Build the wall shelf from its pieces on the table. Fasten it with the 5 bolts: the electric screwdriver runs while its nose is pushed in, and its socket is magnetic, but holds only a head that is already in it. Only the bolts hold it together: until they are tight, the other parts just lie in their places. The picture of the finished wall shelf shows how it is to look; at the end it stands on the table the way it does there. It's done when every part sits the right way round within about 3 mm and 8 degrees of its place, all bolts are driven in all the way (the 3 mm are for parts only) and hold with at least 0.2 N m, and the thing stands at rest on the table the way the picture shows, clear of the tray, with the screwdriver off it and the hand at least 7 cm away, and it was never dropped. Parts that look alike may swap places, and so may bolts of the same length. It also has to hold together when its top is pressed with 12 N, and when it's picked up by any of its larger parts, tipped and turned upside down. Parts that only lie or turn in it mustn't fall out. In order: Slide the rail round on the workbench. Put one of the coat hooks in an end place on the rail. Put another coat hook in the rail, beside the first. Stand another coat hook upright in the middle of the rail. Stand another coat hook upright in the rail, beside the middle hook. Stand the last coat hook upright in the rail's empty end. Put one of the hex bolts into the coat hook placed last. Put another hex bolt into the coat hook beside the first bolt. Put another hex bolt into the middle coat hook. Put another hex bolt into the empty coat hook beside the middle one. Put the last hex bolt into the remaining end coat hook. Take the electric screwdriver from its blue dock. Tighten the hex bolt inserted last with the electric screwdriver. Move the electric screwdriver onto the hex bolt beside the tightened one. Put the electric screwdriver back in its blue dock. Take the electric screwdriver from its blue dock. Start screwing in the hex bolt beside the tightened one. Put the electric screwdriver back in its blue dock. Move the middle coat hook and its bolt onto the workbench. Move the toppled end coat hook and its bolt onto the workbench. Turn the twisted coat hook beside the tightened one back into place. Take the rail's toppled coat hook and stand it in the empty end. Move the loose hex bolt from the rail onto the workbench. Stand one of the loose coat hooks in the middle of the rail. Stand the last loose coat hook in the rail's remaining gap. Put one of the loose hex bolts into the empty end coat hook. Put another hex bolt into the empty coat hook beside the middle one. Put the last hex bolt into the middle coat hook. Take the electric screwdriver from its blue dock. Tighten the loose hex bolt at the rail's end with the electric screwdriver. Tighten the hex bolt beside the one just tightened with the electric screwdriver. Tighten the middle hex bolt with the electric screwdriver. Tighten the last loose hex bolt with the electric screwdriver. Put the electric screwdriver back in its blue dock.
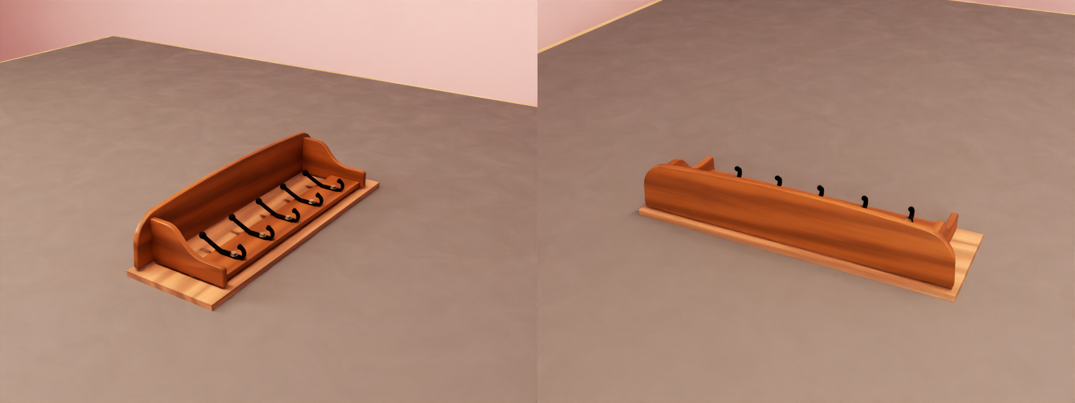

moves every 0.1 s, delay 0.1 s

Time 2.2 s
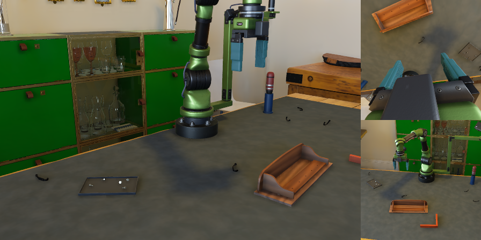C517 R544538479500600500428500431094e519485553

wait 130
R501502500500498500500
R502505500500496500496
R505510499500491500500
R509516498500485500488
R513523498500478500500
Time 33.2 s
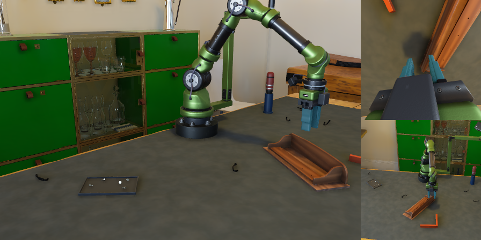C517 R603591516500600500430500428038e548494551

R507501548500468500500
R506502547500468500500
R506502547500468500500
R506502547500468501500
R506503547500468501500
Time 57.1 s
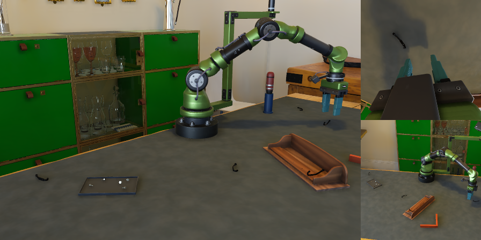C517 R647598583500600499545500411047e575515569

R502519522500484500500
R502516514500490500500
R501513509501494500500
R500508504
R500505501
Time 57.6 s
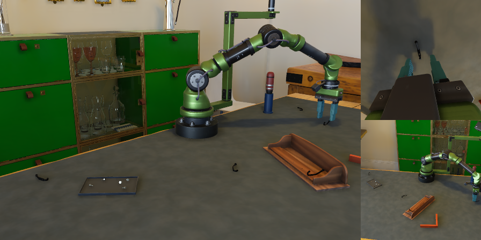C517 R648608594499600499568500427044e579521573

hold
hold
hold
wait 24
R500501500500500500487
R499503499
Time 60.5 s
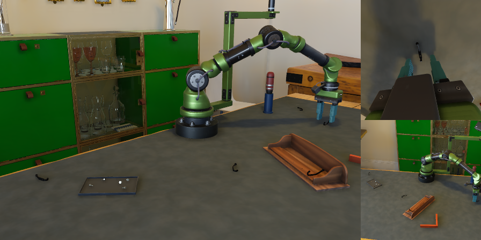C517 R648609594499600500568500427044e580522573

R498505499500500500474
R497506499
R498507499
R499506499
R500505499
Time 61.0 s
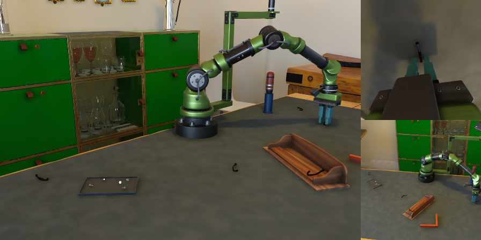C517 R647612594500600500568500427018e580522573

hold
R500501500500500499482
hold
hold
hold
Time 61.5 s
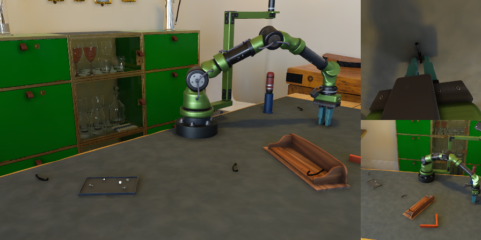C517 R647613594500600500568500427018e580522573

hold
hold
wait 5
Re500500505
hold
hold
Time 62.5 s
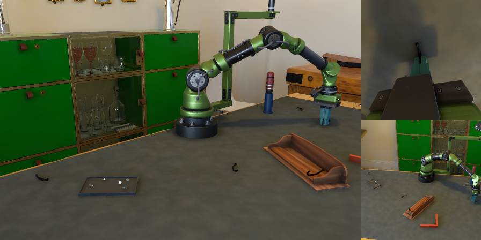C517 R647613594500600500568500427004e580522573

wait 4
R500499500
R500496500
R499492498
R498488496
R496483491500501501500
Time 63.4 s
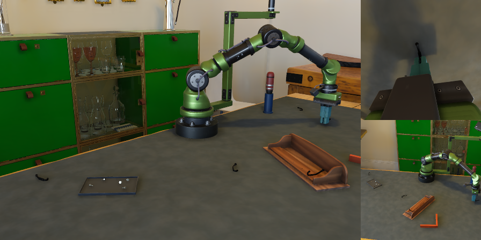C517 R647610593500600500568499427004e579521574

R493478486500502501500
R489477478500503500500
R486477472500503500500
R483479465500503501500
R480482460499504501500
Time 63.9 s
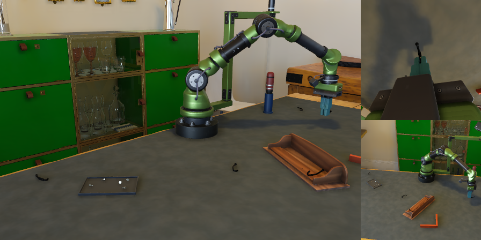C517 R642598582500600500565500424004e573511568

R478486457499504500500
R477489456500504500500
R477491456500504501500
R476493456500504501500
R477494456500505500500
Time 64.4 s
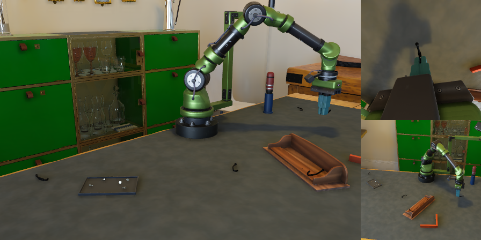C517 R631592560500600499560500420004e561501559

R478495456500505500500
R477496456500505501500
R475496456500505501500
R475497456500505500500
R475500456500505500500
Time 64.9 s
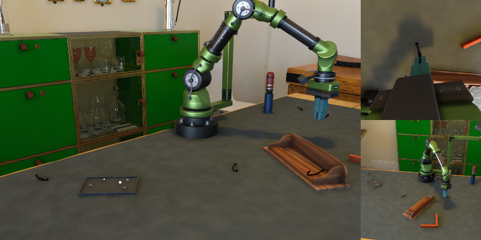C517 R617589532500600500551500414004e551496551

R475500456499505500500
R474500456499505500500
R474501456500505500500
R475503457500505500500
R475505458500506500500
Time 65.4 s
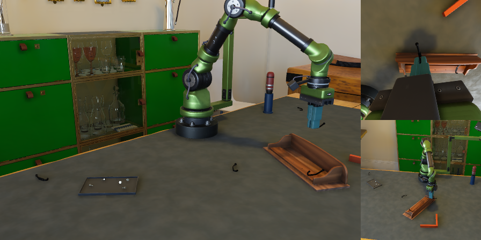C517 R603589507500600500542500409004e544495544

R475507459500506500500
R476511460500506500500
R477515462499506500500
R480518467499505500500
R484520473500504500500
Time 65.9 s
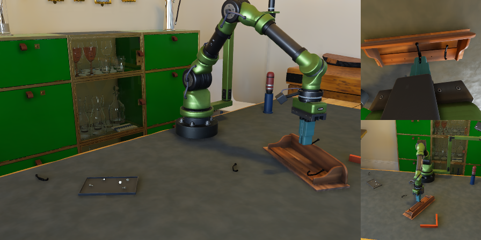C517 R590596485500600499532499405004e542499534

R488521480500503500500
R491521486499502500500
R495518492
R498514497
R500509499
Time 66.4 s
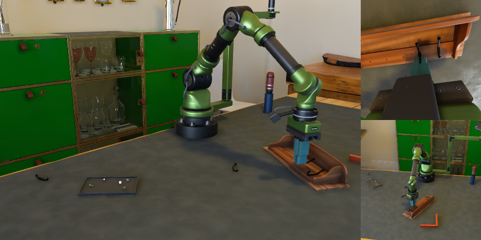C517 R585606477500600499528499404004e543505526

R501505500
R501502500
R500501500
hold
hold
hold
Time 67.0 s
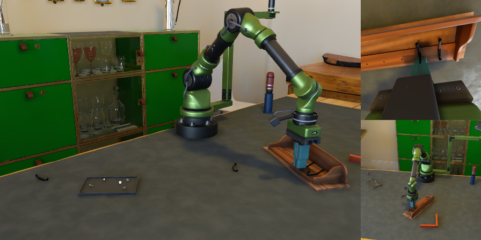C517 R585609476500600499528499404004e543506525

hold
hold
hold
hold
hold
hold
R500501500
R500503500
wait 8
R500500500501500500524
hold
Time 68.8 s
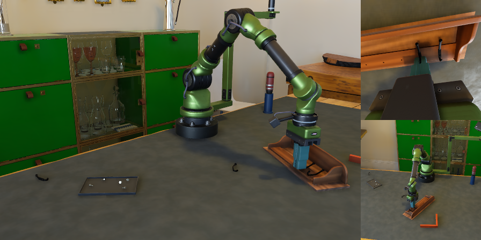C517 R585609476500600499528499404004e544506525

hold
hold
hold
hold
hold
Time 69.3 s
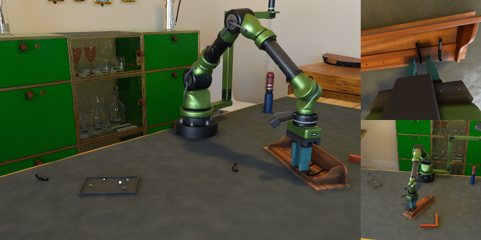C517 R585609476500600500528500404028e544506524

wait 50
R500499500
R500497500
R499494500499501500500
R498490500499501501500
R493488501499502504503
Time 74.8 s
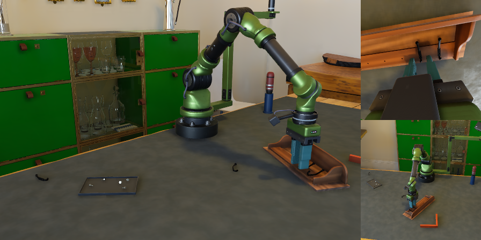C517 R584607476500600499527499404028e543506525

R487488503498504509500
R479489504498506514511
R471492505498507519500
R464494506497509524517
R458497507497511528500
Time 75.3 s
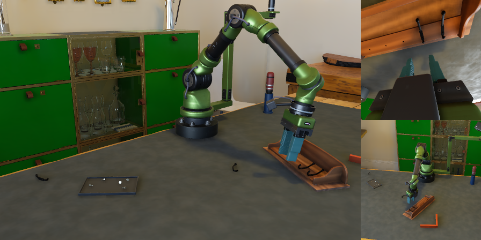C517 R573602478474597496517501402046e546503530

R455499507498512530511
R453499507499513531500
R455500508500512530506
R460502507501511528500
R467505506502509524500
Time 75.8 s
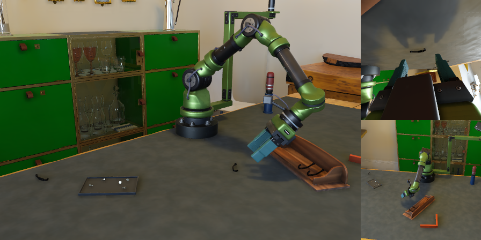C517 R549601482427568505494500400069e558511531

R474507505502507518500
R481508504501505512500
R489508502501503507500
R495507501501501504504
R498505500
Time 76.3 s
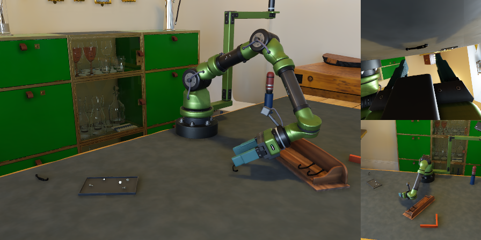C517 R538605484413547515483500401069e564523527

R500503500
hold
hold
R500500500500500500497
hold
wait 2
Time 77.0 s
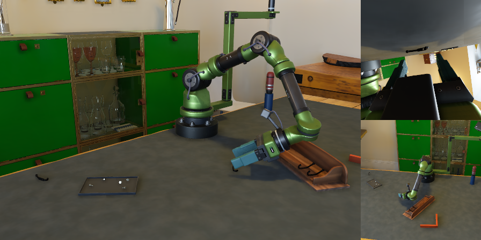C517 R537606484412546515484500401071e565525526

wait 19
R500501500500500500497
R500504501500500500507
R500507502500499499490
R500508502
R501507502500499500496
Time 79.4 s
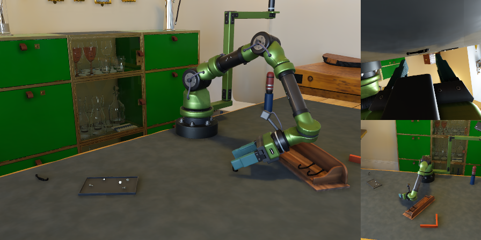C517 R537608484413547514484500401067e565525526

R500506501
R500505500
R500504500
R500502500500500500486
hold
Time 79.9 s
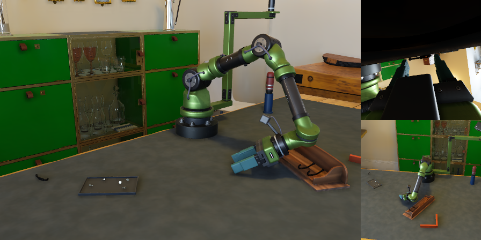C517 R537611485412546513485500401063e566527526

hold
hold
hold
hold
hold
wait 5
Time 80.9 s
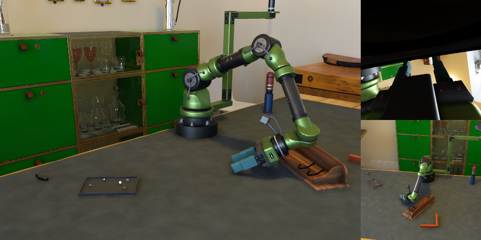C517 R537611485412546513485500401053e566527526

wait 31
R500498500
R501495500500501499500
R503493500499502496500
R505493500498503492500
R509493501497504487500
R512493500495506481500
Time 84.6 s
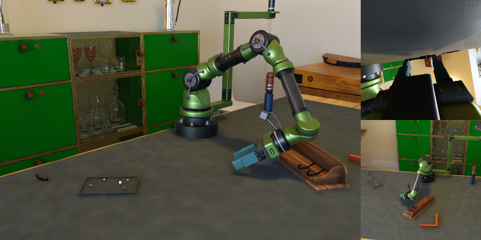C517 R539608485416552515482500402053e564523526

R516495500493508475500
R519498500491510470500
R521500500489511467500
R522501500488511467500
R521503500487510469500
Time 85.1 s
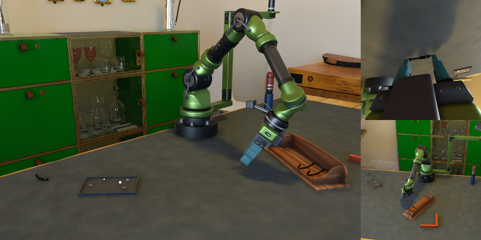C517 R548606485454588515466499406053e548505529

R519505500487509472500
R515506500489508477500
R512507500491506483500
R508507500493504488500
R505507500496502493500
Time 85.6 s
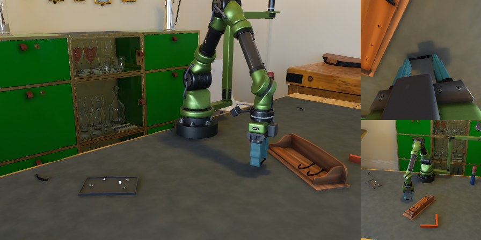C517 R557609485502600498451500413053e533495534

R502505500
R500503500
R500502500500500500500
hold
hold
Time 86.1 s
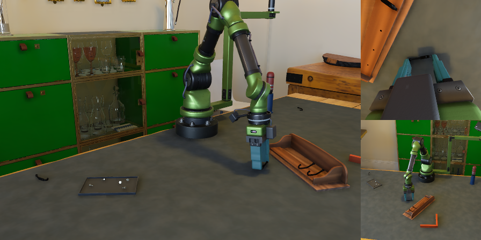C517 R559612485508600495449500414053e532495533

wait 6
R500501500
R500503500500500500514
R500503500500500500509
hold
hold
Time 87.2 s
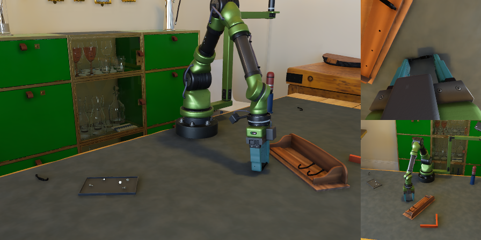C517 R559613485508600495449500414060e532495533

hold
hold
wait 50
R500499500
R500497500
R500495500
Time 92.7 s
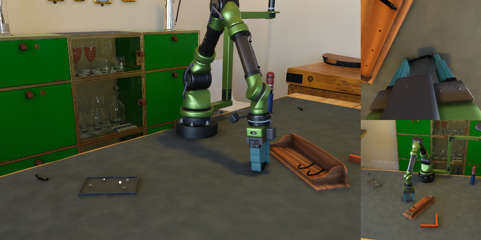C517 R559612485508600495449500414062e532495533

R500492500500498500500
R500490499500495500503
R500488498500491500500
R499488498500485501496
R499491497501479502500
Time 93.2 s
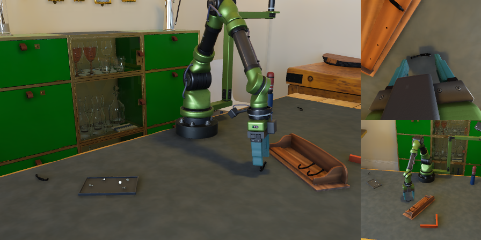C517 R558607485509600495459499409065e530493535

R499493496501474502489
R499496496500469502500
R499499496500465502495
R499500495500463502500
R499500495500463502497
